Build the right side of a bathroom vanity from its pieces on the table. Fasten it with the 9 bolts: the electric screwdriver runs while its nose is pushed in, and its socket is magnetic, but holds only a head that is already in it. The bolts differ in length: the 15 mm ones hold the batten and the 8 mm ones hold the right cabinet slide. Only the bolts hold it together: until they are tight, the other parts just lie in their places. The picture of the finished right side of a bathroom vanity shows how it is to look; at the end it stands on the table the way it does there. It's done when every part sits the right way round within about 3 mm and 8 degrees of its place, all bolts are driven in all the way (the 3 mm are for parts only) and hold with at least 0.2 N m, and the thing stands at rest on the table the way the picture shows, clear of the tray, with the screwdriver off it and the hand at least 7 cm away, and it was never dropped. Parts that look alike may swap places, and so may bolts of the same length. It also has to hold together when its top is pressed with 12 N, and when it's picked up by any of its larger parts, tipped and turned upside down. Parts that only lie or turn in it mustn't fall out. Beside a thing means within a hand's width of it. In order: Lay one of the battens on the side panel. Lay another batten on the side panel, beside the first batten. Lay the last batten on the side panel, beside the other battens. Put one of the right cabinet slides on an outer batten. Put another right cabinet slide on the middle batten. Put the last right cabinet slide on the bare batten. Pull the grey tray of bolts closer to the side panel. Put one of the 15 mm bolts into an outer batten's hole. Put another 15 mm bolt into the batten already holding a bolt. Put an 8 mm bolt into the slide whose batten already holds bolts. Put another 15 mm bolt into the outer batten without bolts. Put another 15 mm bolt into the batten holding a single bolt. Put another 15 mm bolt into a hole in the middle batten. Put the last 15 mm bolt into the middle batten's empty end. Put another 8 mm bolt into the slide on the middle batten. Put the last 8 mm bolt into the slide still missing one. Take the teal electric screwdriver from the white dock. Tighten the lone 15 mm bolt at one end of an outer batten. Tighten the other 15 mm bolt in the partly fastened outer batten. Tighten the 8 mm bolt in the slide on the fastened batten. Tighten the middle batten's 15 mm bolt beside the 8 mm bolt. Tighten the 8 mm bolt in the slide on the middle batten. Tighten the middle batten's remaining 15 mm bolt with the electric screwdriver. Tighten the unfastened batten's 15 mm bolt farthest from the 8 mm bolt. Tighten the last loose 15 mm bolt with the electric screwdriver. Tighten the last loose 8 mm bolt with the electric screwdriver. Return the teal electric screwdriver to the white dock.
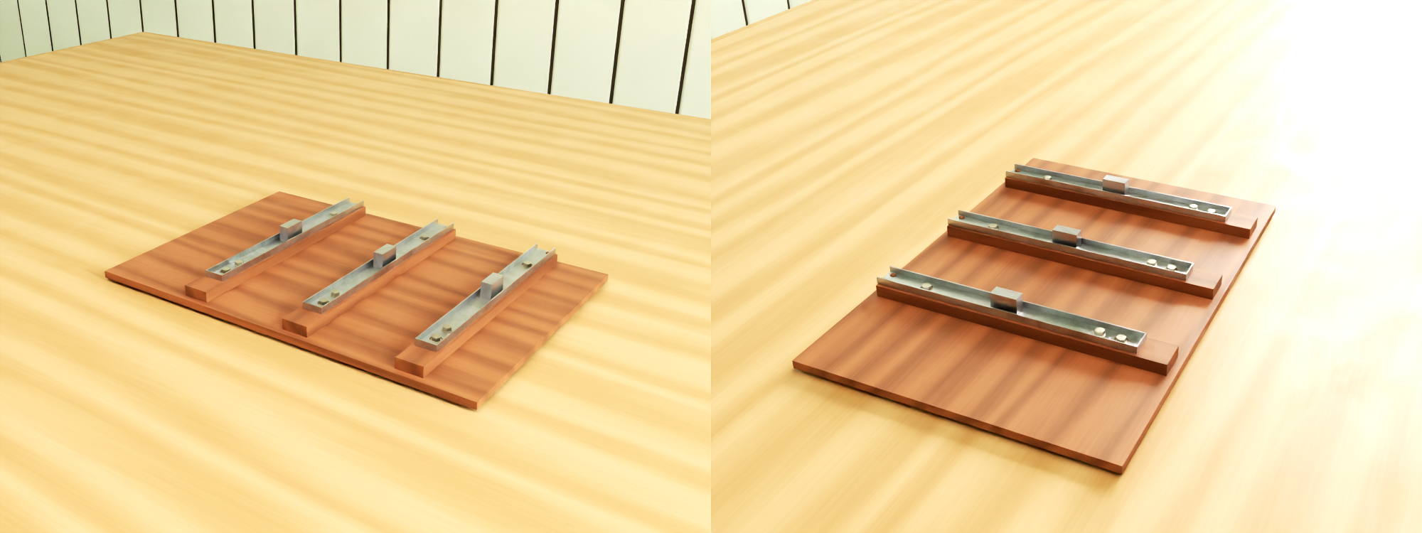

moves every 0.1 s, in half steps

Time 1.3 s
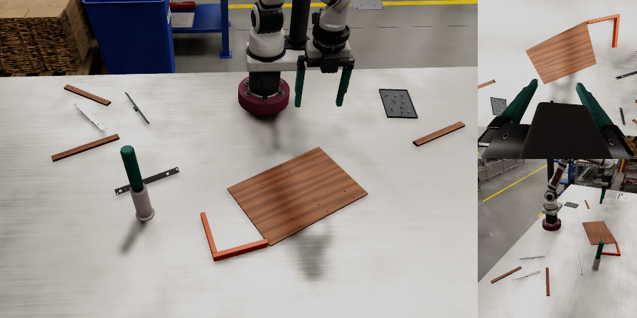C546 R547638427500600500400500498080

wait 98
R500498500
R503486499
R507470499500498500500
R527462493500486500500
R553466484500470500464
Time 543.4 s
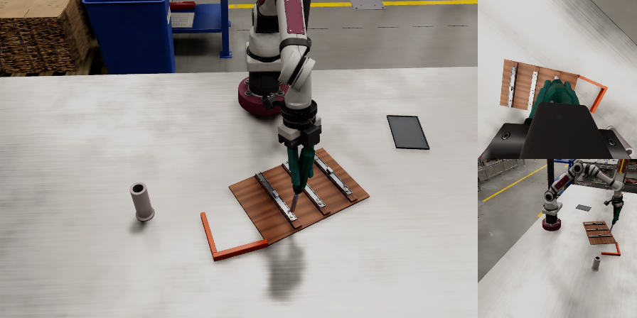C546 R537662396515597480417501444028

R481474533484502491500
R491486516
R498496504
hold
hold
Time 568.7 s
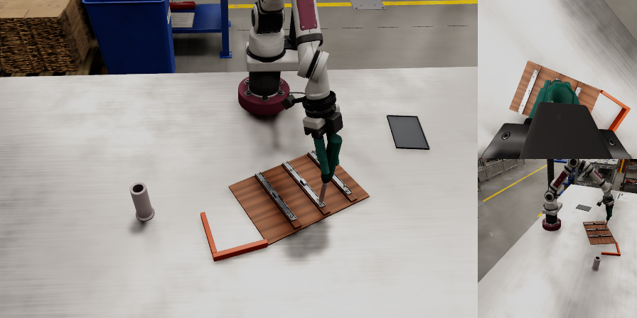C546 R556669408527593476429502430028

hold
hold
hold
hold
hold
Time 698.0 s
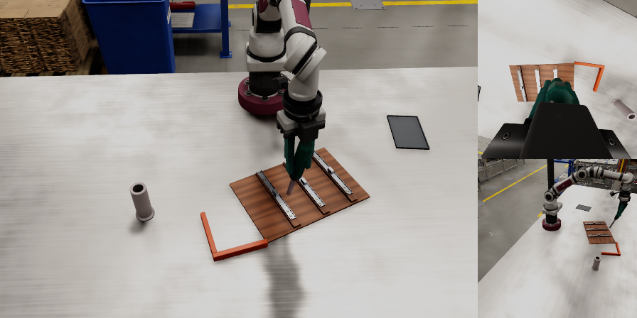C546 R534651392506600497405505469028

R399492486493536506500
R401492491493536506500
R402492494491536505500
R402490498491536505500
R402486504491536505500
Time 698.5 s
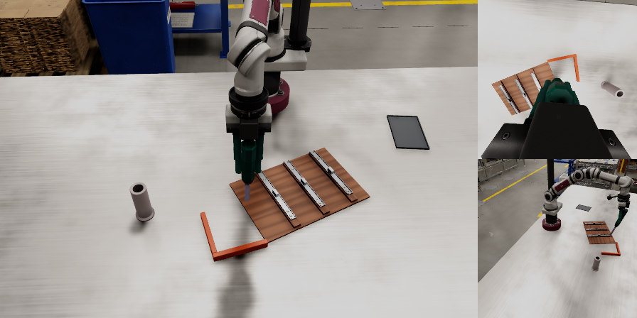C546 R505649389500599488400500504028

R399484510491536505500
R398486512491536505500
R396486513491536505500
R399488516493536506500
R403486522491536505500
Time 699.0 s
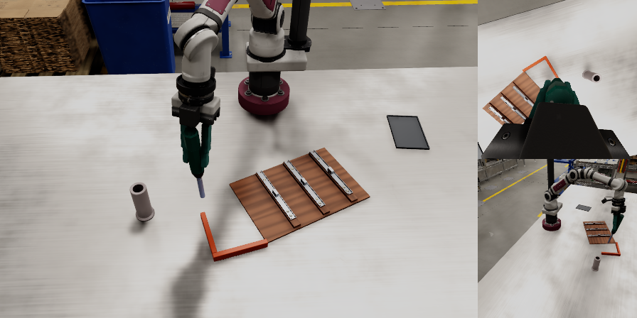C546 R479646392492598482407499535028

R404488525490536507500
R405488528491536505500
R405486528491536505500
R406486530491534505500
R411490533491532505500
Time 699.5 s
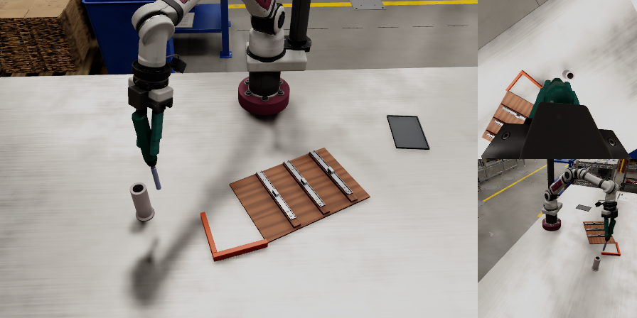C546 R456643398483596479421499561028

R428500529494526504500
R453510521496518505500
R475514513498510504500
hold
hold
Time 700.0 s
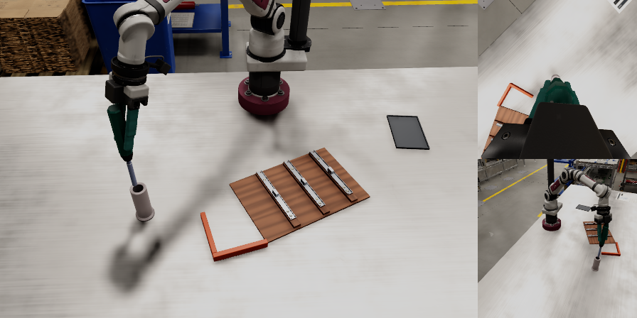C546 R442645404476595478433500574028

hold
hold
hold
hold
R500500500
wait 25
R500506500
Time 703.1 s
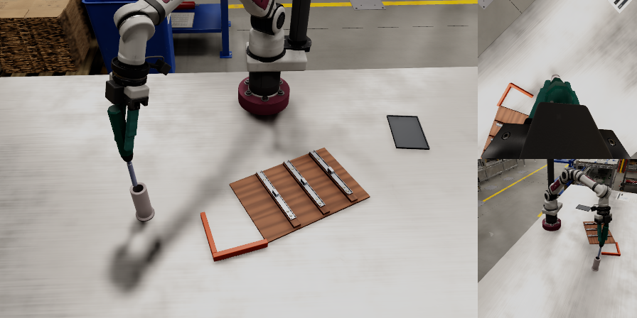C546 R443645404476595478432500574028

R501522503501500498500
R500538504
R502550505
R502556501
R501560498
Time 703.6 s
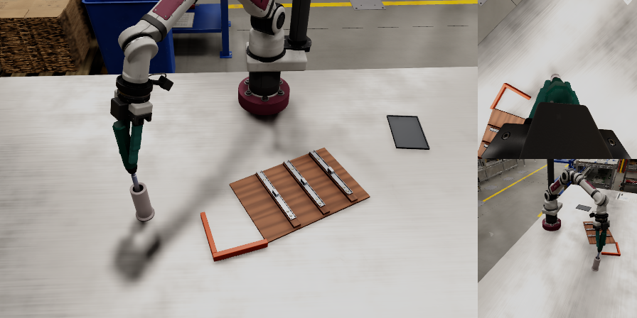C546 R443657404477595479432500574028

R501558498
R500552500
R500540500
R500526500
R500516500
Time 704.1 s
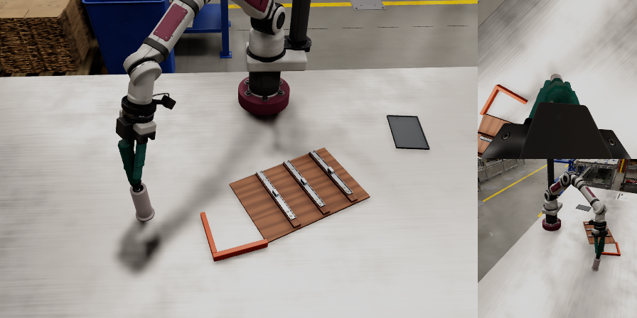C546 R443668404477595479432500574028

R499514502
R499512502
R502512501
R502512501
R502512501500500500525
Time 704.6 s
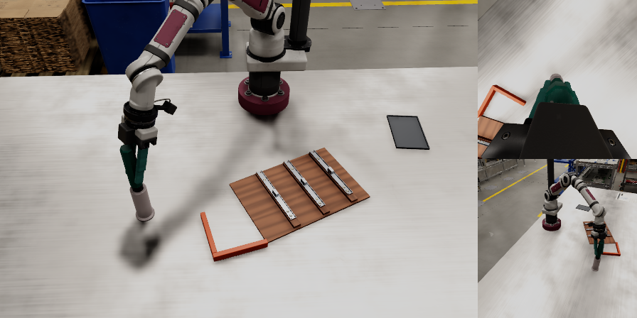C546 R443672404477595478432500574028

R500508500
hold
R500502500
hold
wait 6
R503490503
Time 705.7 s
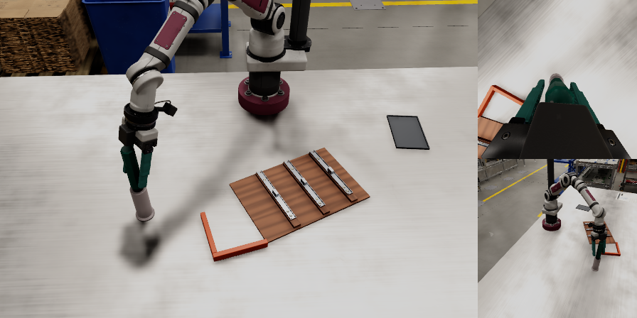C546 R443673404477595479432500574053

R506472505500500500528
R510452511
R514440517
R519434522
R523434521
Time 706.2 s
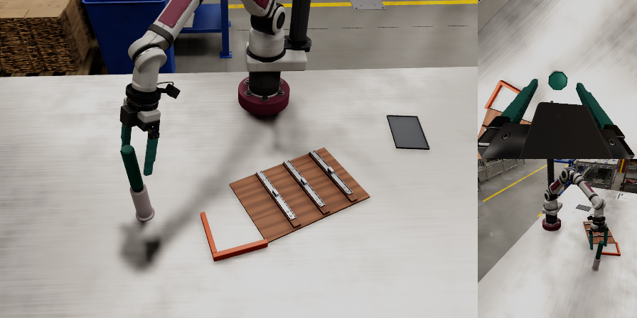C546 R446661407477595478432500574080

R523444521
R522460521
R514478513
R506492505
R502498501
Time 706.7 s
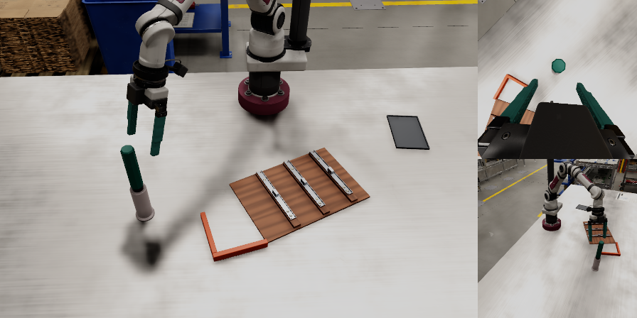C546 R450652411477595478432500574080

hold
hold
hold
hold
hold
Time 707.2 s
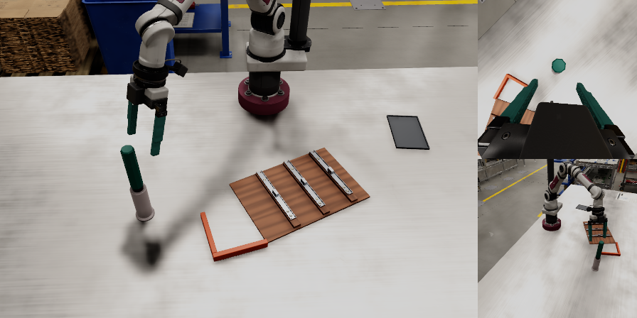C546 R450652411477595479432500574080

hold
hold
hold
hold
hold
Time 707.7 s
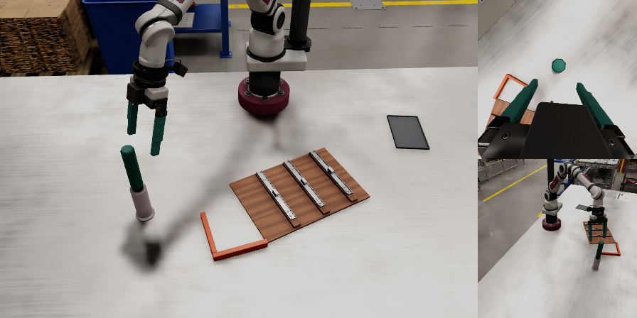C546 R450652411477595479432500574080

done
